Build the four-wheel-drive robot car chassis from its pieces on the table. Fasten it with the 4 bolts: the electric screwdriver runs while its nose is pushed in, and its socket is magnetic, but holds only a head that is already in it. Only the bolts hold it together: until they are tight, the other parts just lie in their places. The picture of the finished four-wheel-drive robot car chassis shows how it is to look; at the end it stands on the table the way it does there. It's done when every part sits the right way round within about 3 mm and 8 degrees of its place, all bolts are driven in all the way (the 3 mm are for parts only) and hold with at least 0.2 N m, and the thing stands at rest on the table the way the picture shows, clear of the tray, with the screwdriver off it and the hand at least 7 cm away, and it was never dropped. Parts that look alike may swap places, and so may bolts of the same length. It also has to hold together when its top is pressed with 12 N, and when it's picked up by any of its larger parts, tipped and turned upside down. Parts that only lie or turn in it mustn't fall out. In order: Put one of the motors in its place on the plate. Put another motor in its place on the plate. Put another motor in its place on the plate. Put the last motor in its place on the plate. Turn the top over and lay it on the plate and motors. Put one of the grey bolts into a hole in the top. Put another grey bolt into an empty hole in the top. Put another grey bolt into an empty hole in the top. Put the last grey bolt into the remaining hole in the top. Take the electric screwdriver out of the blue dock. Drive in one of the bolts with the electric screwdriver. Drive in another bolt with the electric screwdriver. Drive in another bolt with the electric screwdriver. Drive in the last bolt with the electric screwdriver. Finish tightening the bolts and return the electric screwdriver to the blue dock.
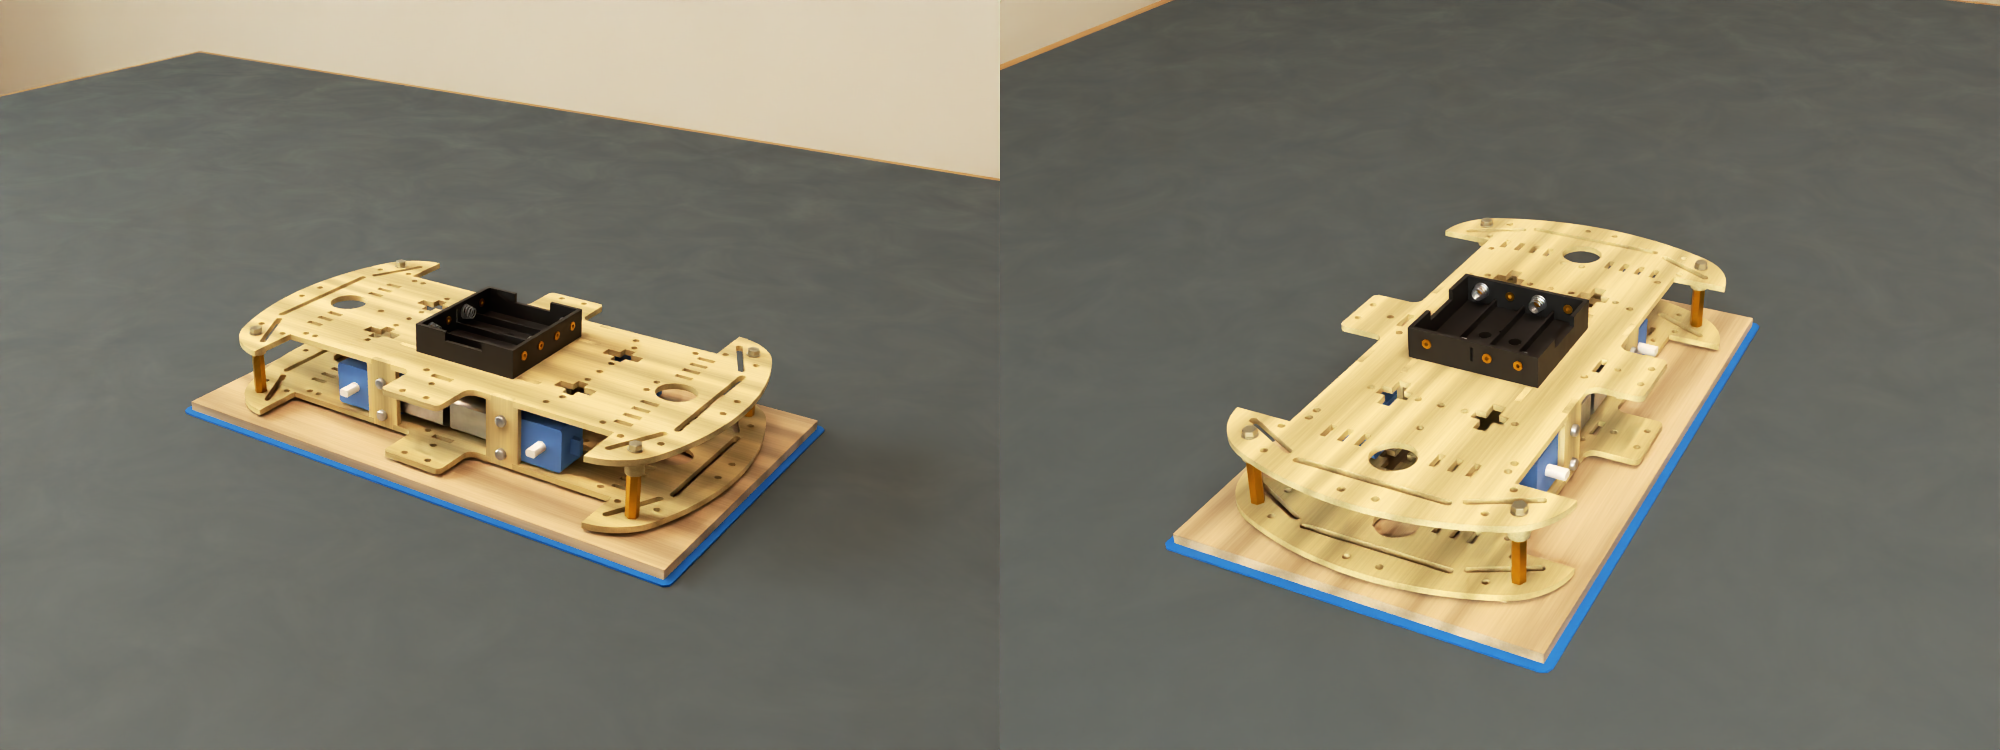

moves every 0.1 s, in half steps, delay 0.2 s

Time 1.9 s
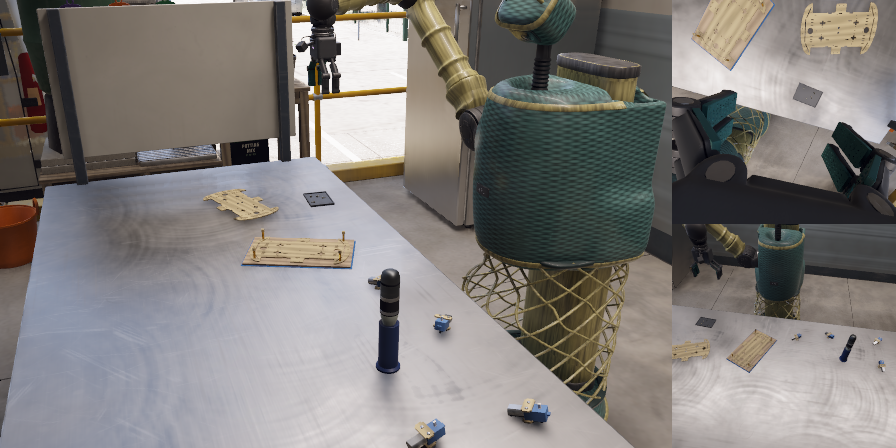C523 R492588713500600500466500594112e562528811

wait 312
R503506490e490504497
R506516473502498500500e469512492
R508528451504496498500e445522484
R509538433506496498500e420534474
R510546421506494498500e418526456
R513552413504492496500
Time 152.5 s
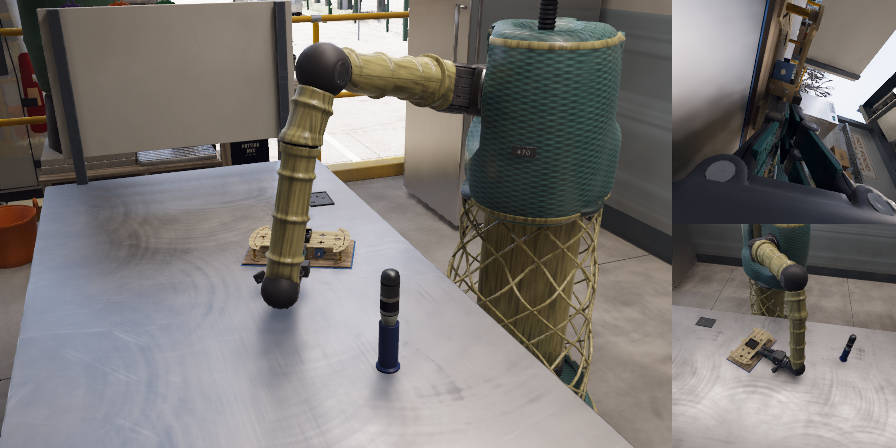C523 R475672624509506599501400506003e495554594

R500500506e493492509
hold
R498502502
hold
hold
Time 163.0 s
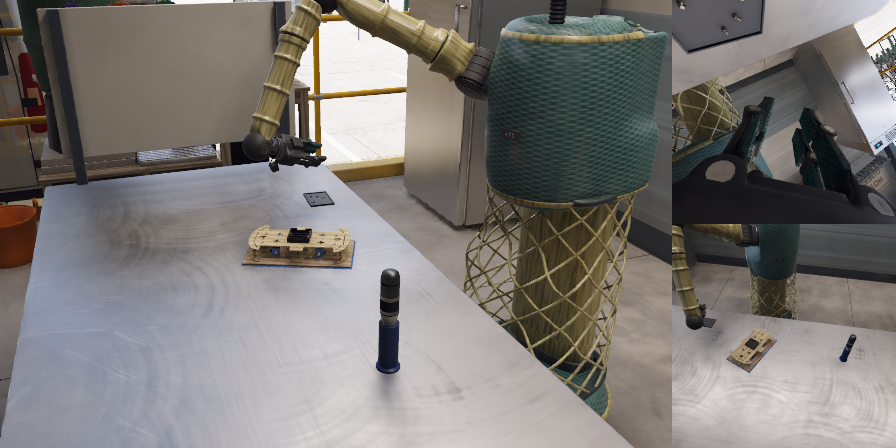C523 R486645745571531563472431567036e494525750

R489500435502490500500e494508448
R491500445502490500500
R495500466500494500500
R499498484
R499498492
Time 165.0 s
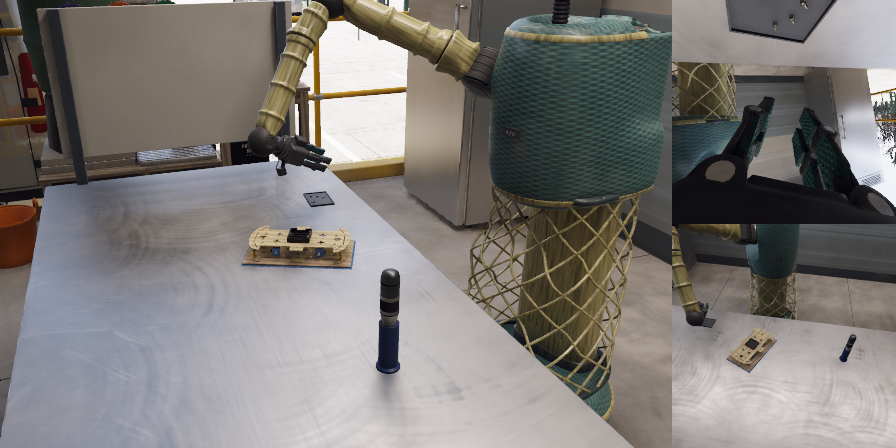C523 R488649741571543556454469583036e498531766

R502562506475494494500
R500550502488498497500
R500536498
R500522498
hold
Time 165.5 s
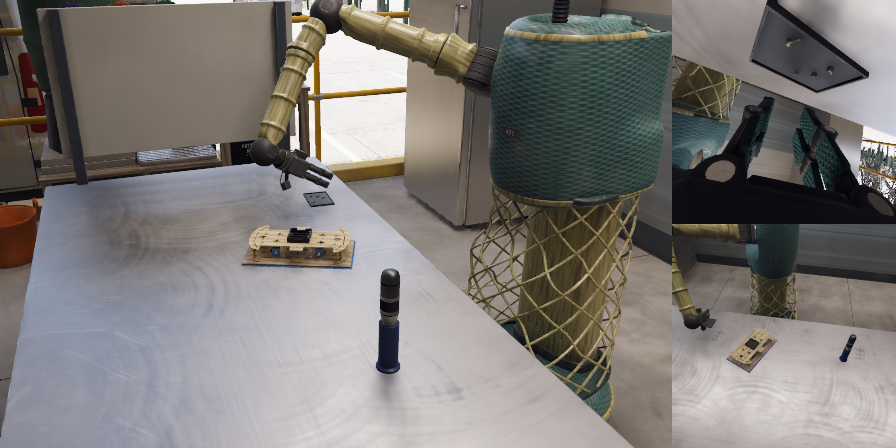C523 R489665743573551546446500584036e495544777

hold
hold
hold
hold
hold
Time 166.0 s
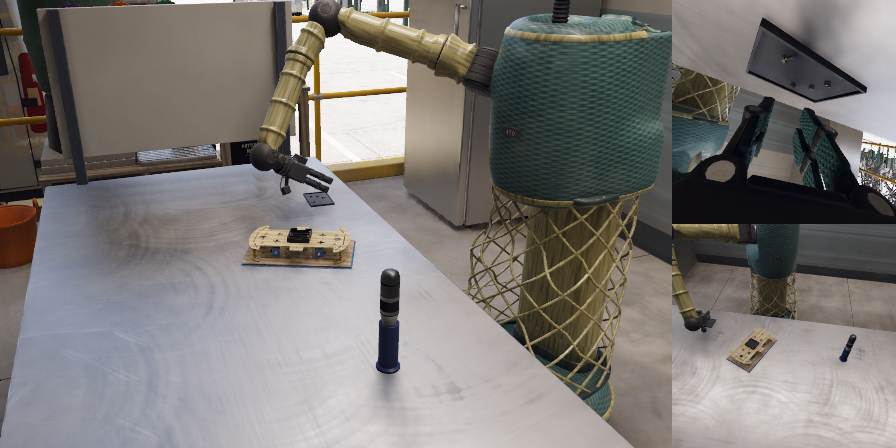C523 R489668743573551546446500584036e495545776

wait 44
R500502500500500500477
R500508500
R502514500500502500500e498512502
R504518498
R504518498500502502500
R502514498500502502500
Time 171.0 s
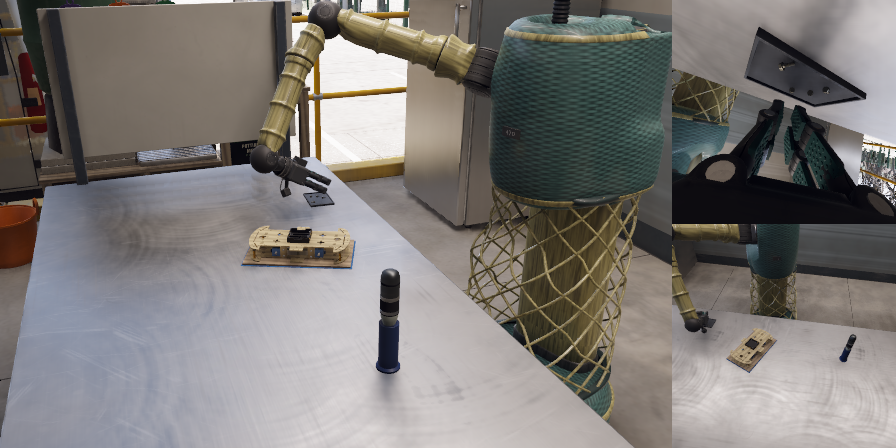C523 R489670743573551545447500585013e494547776

R502512500
R502510500
R500508500
R500504498
R502502498
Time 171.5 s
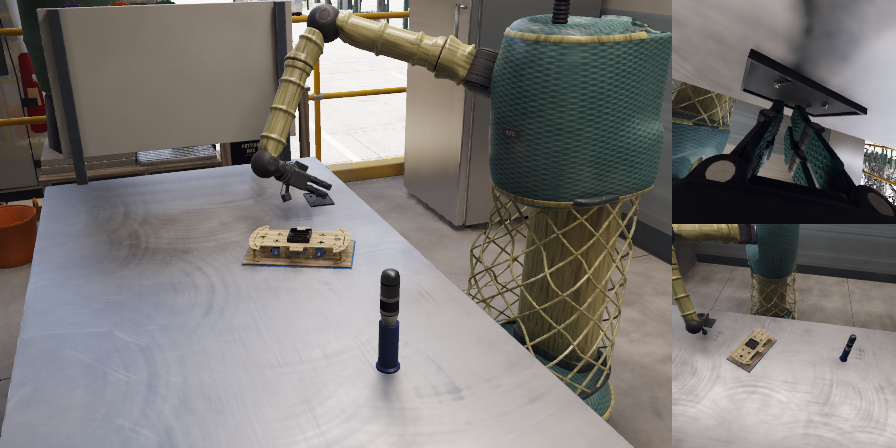C523 R490674743573552544448500585013e493549775

hold
R500502500500500500493
R500502500500500500494
R500502500500500500494
hold
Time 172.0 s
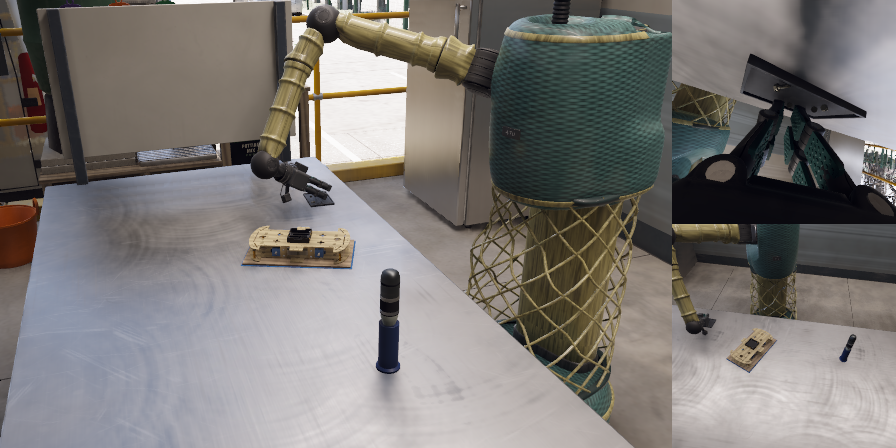C523 R489675742573552545448500585009e493549774

hold
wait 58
R502488500e503496512
R500468500
R491452485488498501500
R476448458472492504500
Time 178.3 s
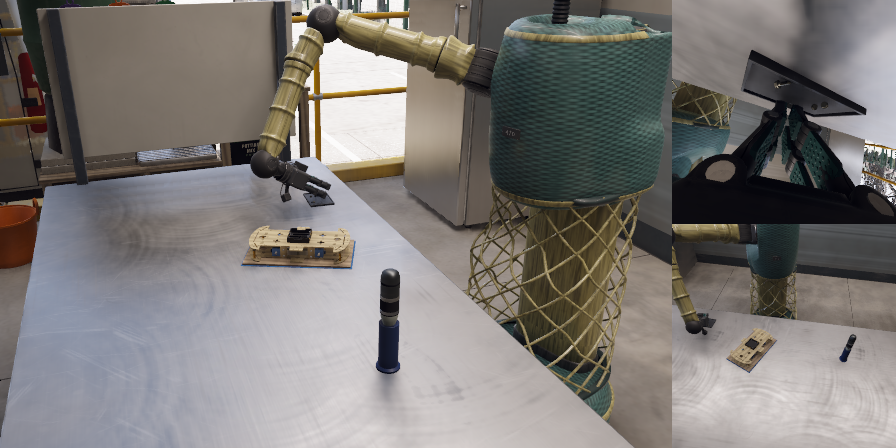C523 R489673742573552545448500585007e493549775

R465454435458486505500e515484531
R459466419450482508500
R457474413445478511500e508502527
R457478411443476513500
R459482413445474515500
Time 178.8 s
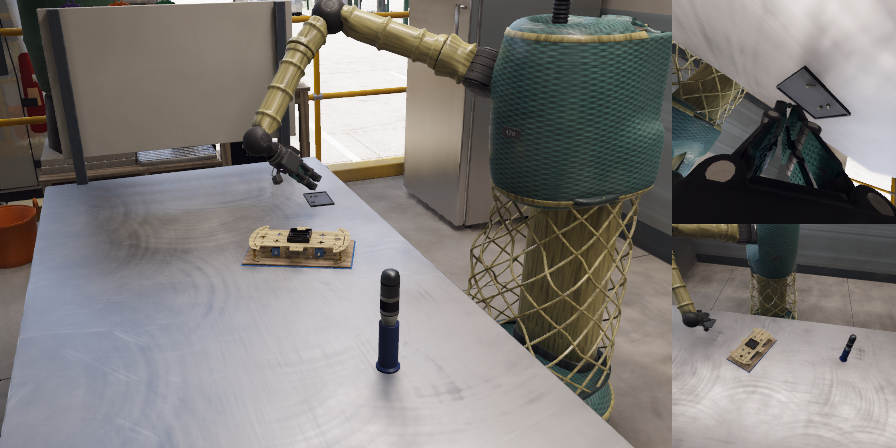C523 R481662728565568533438524575007e497544782

R457486413447472518500e501512518
R455490411447472520500
R453492416450470522500
R455492413452468526500e499516508
R457492411454466530500
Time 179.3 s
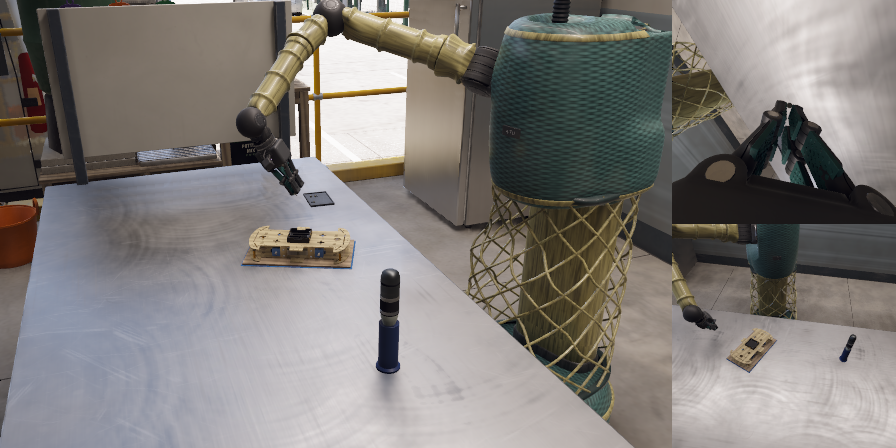C523 R469658704548587509417542538007e498546786

R457496411456466532500
R457500411459466533500
R457506413461466533500e492524495
R457512417465468533500
R464522431472474530500
